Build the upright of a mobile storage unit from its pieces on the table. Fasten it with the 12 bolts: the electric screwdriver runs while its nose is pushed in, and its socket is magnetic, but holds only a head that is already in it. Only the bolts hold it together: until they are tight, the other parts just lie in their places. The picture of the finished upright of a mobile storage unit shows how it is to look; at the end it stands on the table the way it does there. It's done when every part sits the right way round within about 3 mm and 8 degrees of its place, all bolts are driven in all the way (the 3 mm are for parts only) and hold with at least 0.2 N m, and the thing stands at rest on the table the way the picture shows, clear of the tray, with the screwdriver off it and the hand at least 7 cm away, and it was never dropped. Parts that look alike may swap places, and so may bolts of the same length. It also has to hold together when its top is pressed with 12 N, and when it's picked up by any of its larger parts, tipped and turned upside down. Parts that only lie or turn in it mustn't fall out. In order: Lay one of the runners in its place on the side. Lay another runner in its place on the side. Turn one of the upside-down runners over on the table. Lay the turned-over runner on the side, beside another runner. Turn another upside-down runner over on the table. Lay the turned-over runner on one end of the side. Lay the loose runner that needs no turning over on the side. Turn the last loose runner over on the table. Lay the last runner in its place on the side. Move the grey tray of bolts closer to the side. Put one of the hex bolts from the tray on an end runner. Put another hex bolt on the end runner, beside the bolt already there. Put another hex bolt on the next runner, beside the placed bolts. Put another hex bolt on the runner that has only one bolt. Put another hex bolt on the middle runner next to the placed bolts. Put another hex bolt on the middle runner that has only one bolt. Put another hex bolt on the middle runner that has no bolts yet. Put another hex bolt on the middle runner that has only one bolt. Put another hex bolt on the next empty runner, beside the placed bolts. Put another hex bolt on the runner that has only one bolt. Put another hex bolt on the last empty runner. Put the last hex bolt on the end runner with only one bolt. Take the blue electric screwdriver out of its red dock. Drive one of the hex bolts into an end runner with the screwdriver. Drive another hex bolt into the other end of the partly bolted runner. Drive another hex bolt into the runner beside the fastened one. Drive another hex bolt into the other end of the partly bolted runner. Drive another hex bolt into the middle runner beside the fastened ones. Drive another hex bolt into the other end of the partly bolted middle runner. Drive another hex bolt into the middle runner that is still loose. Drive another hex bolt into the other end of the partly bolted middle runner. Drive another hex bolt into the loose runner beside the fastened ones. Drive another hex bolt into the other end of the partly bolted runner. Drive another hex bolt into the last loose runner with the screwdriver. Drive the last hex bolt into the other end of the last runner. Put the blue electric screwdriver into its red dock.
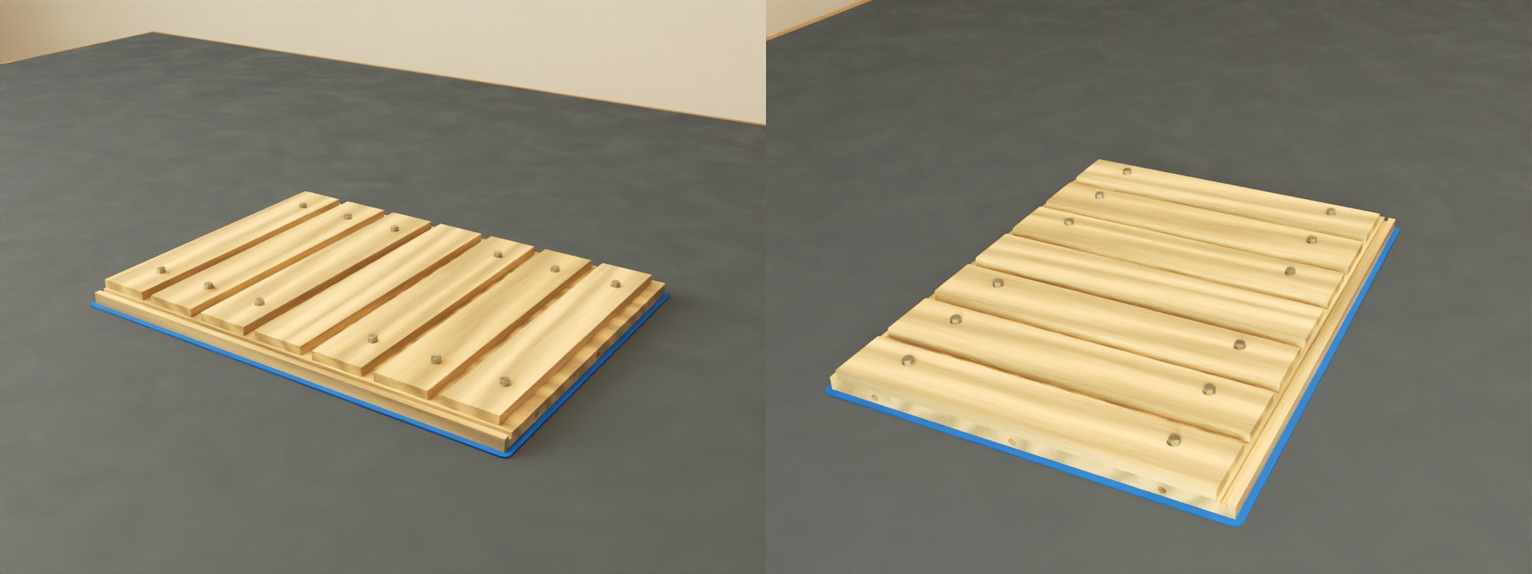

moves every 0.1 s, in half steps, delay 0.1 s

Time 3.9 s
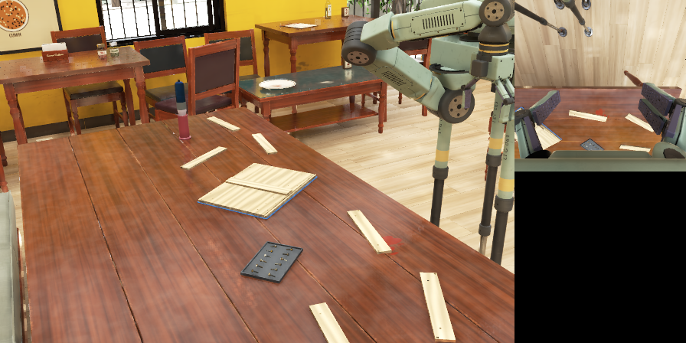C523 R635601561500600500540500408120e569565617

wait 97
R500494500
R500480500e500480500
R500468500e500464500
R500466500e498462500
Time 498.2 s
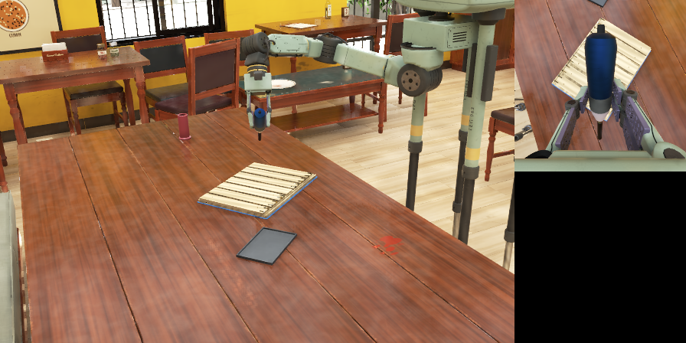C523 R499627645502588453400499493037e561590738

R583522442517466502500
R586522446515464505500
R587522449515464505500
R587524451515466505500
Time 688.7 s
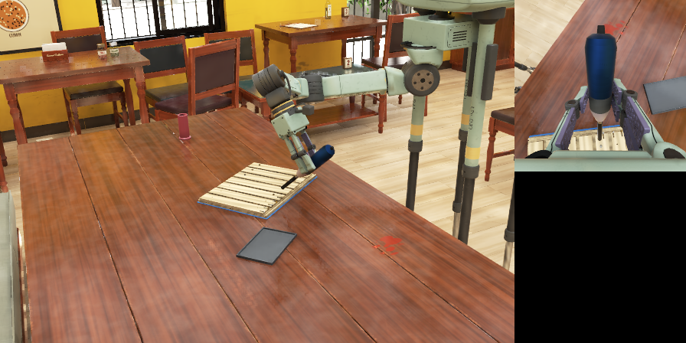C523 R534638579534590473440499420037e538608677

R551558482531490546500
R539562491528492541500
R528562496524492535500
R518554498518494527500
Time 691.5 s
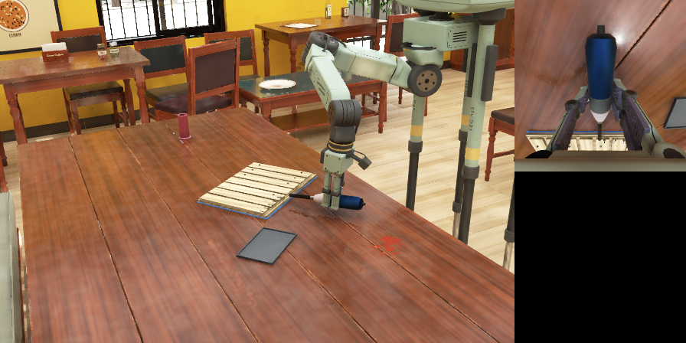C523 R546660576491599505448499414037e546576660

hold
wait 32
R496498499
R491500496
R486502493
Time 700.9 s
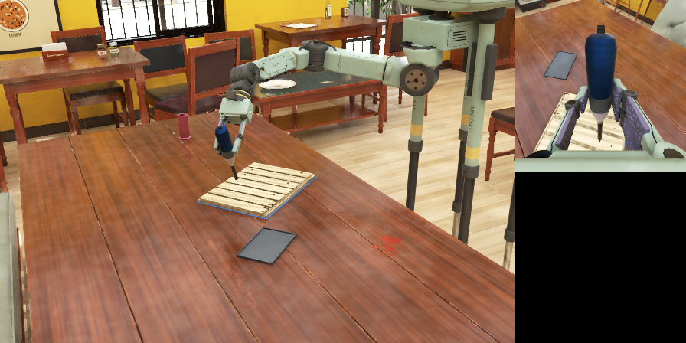C523 R471627602469558425407498537037e549589720

R477500544479526509500
R491506525487514505500
R498504511493506504500
R501502506
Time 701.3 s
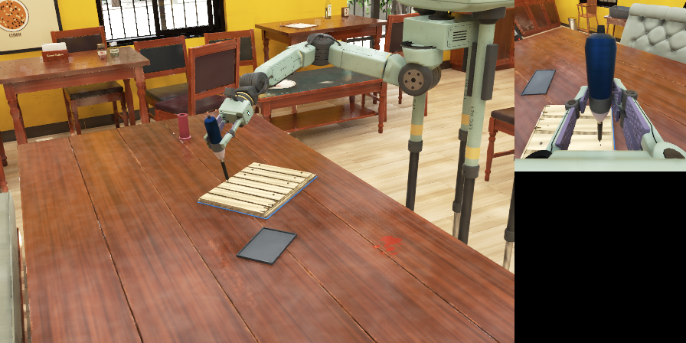C523 R466628610453545424415500552037e553587726

hold
hold
hold
hold
hold
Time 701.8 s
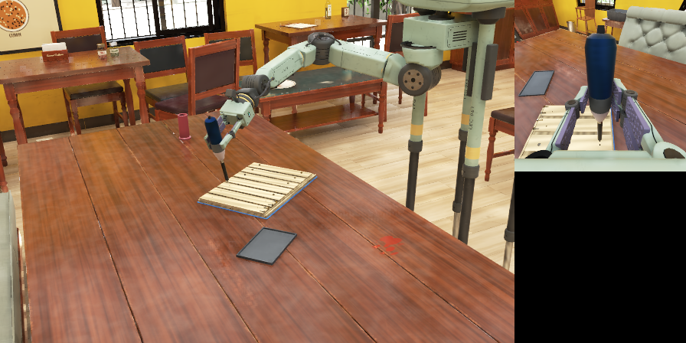C523 R467628611453545424415499552037e553587726

hold
hold
hold
hold
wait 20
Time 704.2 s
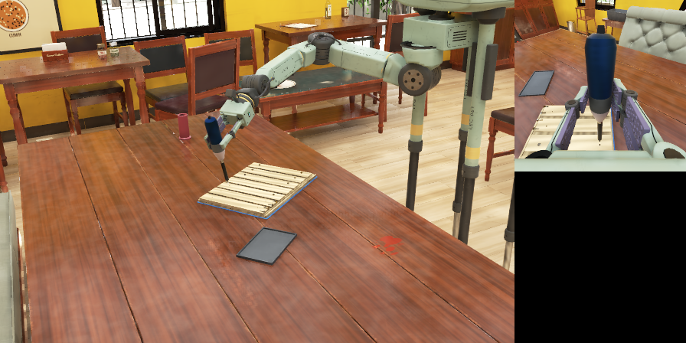C523 R467628611453545424415499552037e553587726

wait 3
R500500502
R503502505
R504504507
R504504507
R506506507
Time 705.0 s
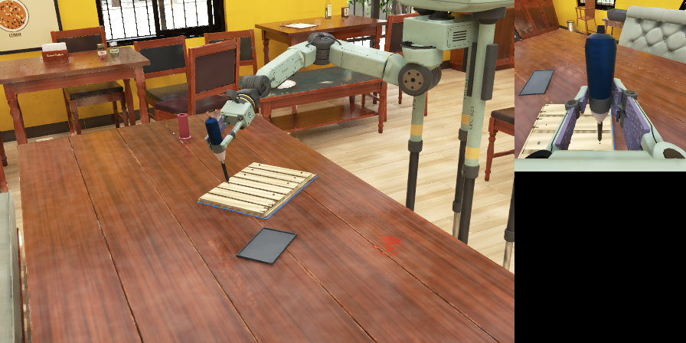C523 R467629612453545424415499552037e553587727

R505506505
R503504503
hold
R500502502
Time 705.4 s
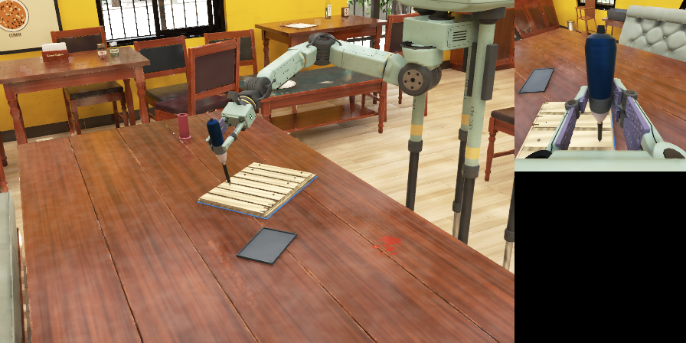C523 R468630613453544424415499552037e554588728

hold
R498502502
R497500503
R500500500
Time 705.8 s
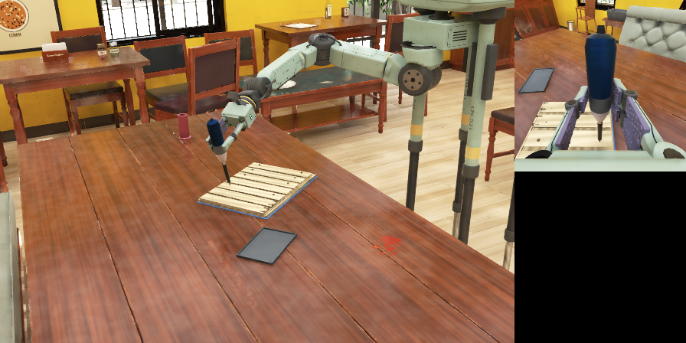C523 R467630613453544424415500552037e554588728

R505500497
R503500497
R498500500
R496498499498500500500
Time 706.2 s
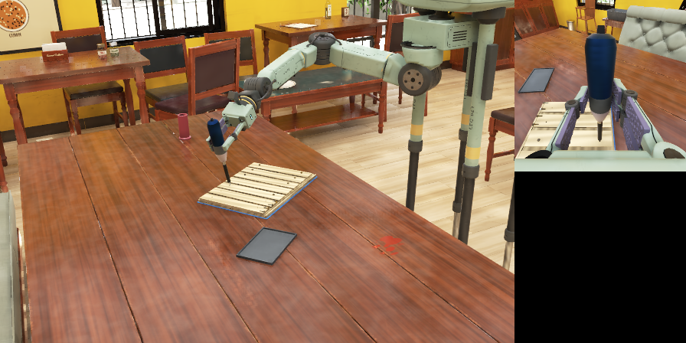C523 R468630613453545424415499552037e554588728

R500498498
R501498496
R500496498
hold
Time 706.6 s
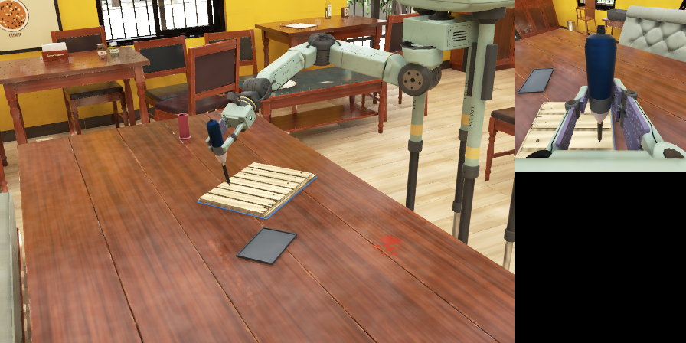C523 R467630612453544424415499552037e553588727

R500498502495500503500
R507498511489500507500
R512498518486500509500
R513498522484500510500
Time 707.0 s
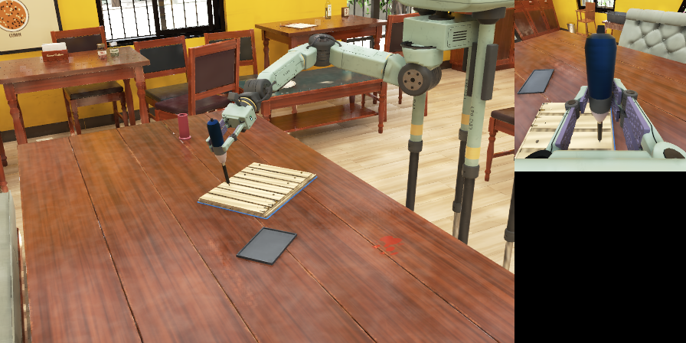C523 R468630614451540422415499553037e555591731

R513500522484500510500
R513500522482500510500
R513500520484500510500
R512500516488498509500
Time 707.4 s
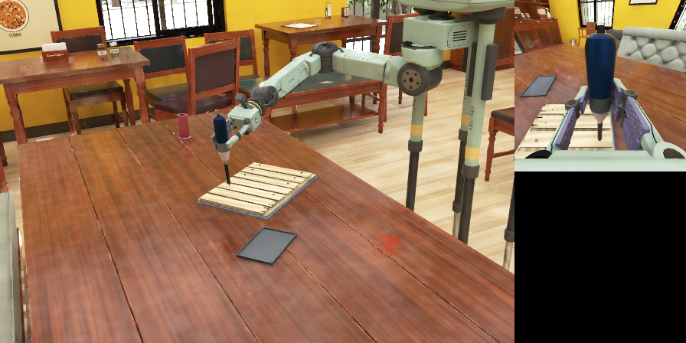C523 R471631619449526418415499553037e560602739

R509500512491498506500
R506502507495500503500
R503500503
hold
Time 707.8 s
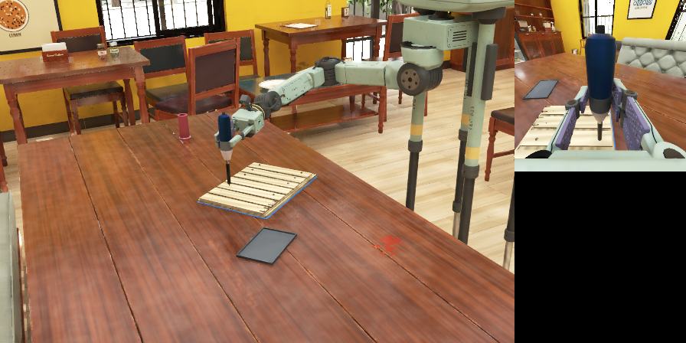C523 R473631621448519417415499553037e562611741

hold
Re498494500
hold
R500502500
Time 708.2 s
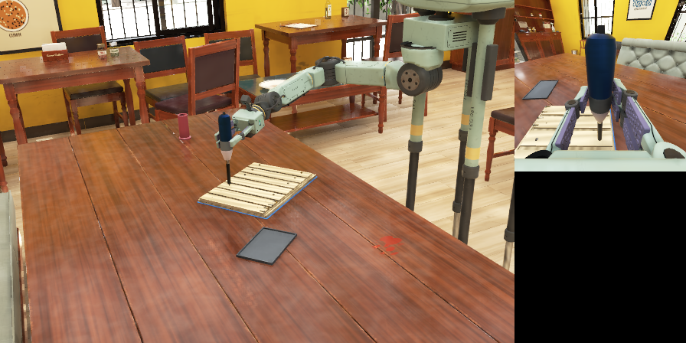C523 R473631621448519417415499553037e562610741

hold
R500506502
R500508502
R500510500
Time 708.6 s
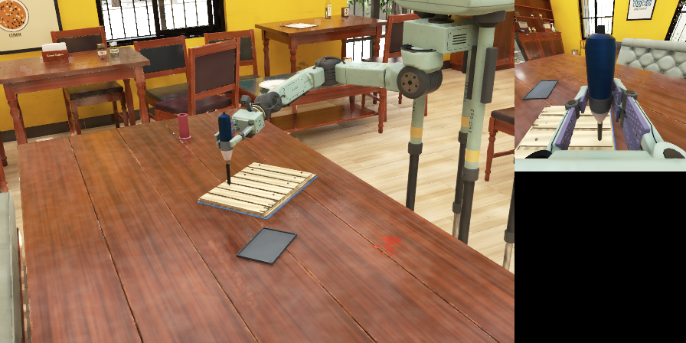C523 R473631621448519417415499553037e562612741

hold
hold
hold
R500508500
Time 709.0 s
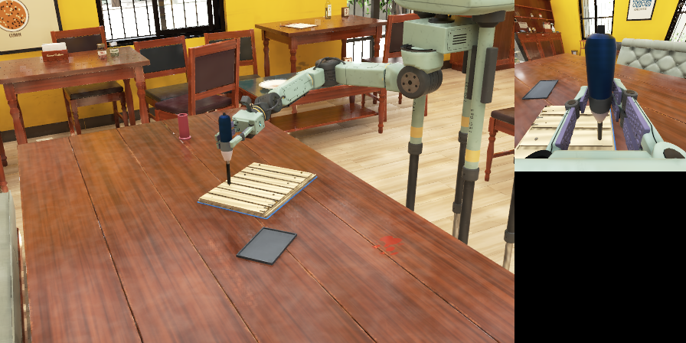C523 R473632621448519417415499553037e562611741

hold
hold
R498508500
R500508500
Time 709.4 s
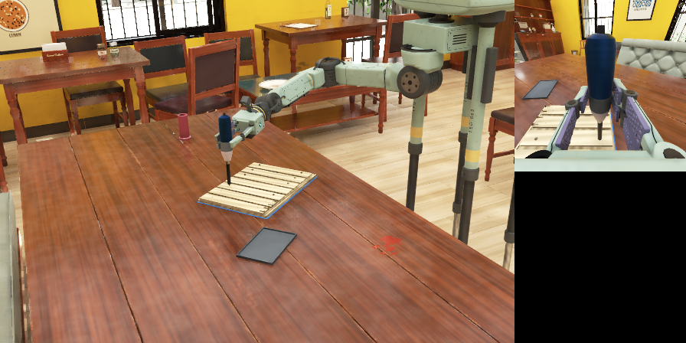C523 R473632621448519417415499553037e562612741

R500510500
hold
hold
R500510500
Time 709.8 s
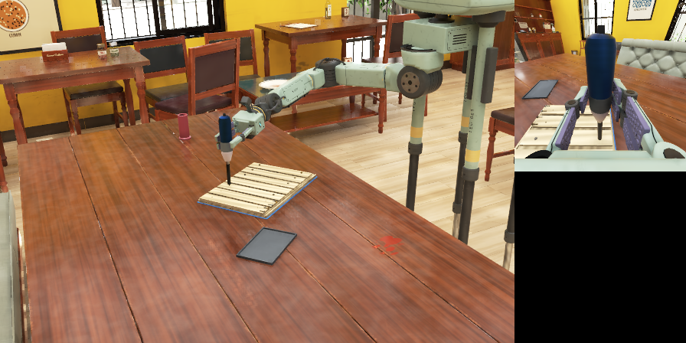C523 R473632621448519417415499553037e562612741

hold
hold
hold
hold
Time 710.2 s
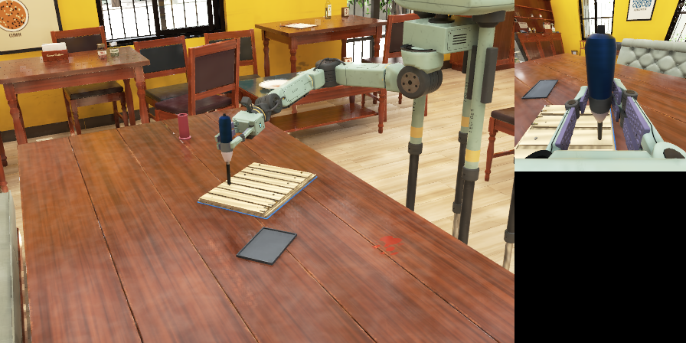C523 R473632621448519417415499553037e562612741

hold
hold
hold
R500510500
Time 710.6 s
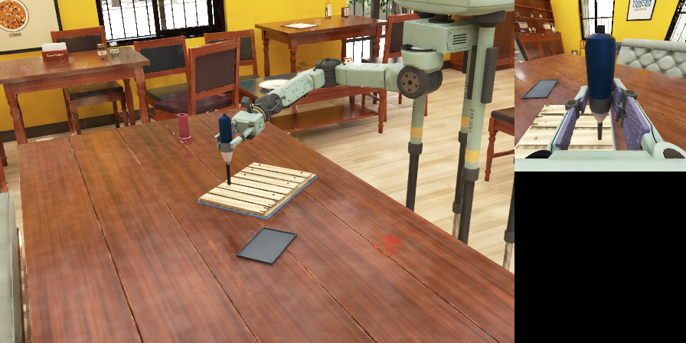C523 R473632621448519417415499553037e562612741

hold
hold
hold
R498510500
